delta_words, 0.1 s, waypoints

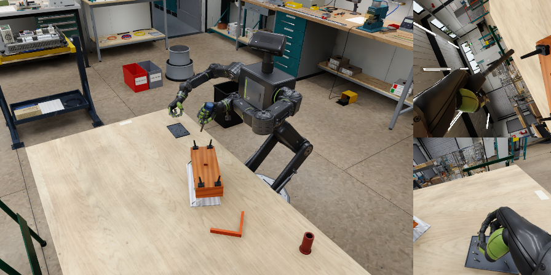R -160 1006 1689, 27 63 -72, -94 3 -33, 0, tips 18 40 106, 20 52 108, 7 45 63, -10 43 56, -22 42 51. L -3 810 1322, -32 18 -93, 95 9 -30, 0, tips 16 -45 123, 16 -55 123, 6 -42 80, -10 -38 77, -22 -37 75. Base. Camera 1103, 1 56 83, 100 -2 0

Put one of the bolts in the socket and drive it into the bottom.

R right 23 up 2 near 52 tipnear 23 ccw 10 tipright 9t500503498i500497497m500500500r500500500l500500500 L left 47 down 28 away 83 tipaway 4 cw 10 tipleft 6t501490496i502511495m500498493r500498489l501498485 B500499500
